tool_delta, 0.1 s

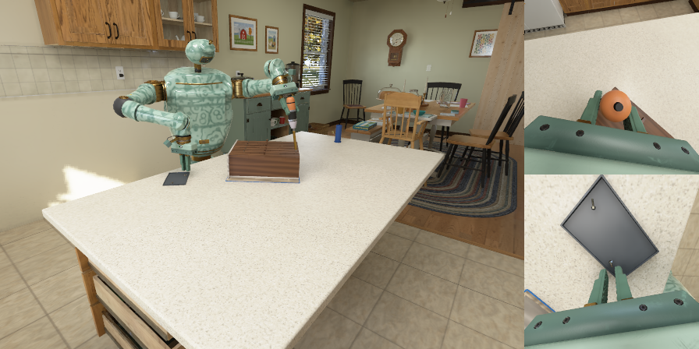R -347 442 1266, 0 100 0, -92 0 39, 14. L 128 182 1262, 36 80 -48, -88 12 -46, 35. Base. Camera 1240, 0 35 94, 100 0 0

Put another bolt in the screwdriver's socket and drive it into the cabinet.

R500500500 L498501502500500500465 B500500500
